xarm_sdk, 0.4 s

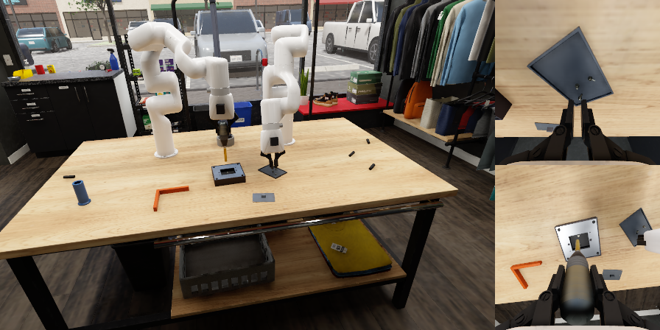R 377 -34 224, 0 0 -100, 17 99 0, 36. L 412 177 56, 31 0 -95, 1 100 0, 10. Camera 1522 -112 629, -88 14 -45, 17 98 -4
right.set_servo_cartesian([376.6, -33.8, 224.1, -179.9, 0.1, 170.2])
right.set_gripper_position(342)
left.set_servo_cartesian([411.9, 177.1, 55.7, 179.8, 18.1, 179.5])
left.set_gripper_position(96)

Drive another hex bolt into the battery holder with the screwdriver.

right.set_servo_cartesian([376.6, -33.8, 225.1, -179.9, 0.1, 170.2])
right.set_gripper_position(2)
left.set_servo_cartesian([411.4, 177.2, 47.0, 179.8, 18.1, 180.1])
